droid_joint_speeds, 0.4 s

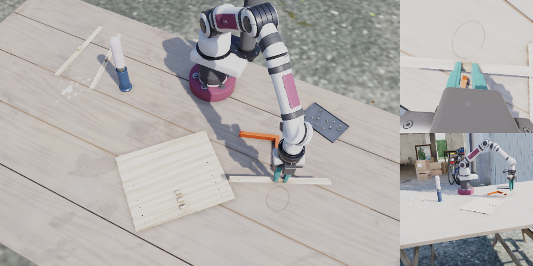R joints -51 46 86 -14 56 11, 289 365 70, -1 1 -100, 42 -91 -1, 17. Camera 862 392 1091, -49 -25 -83, -46 89 0

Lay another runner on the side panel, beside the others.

[0.49, -0.10, 0.18, 0.03, -0.09, -0.73, 1.00]
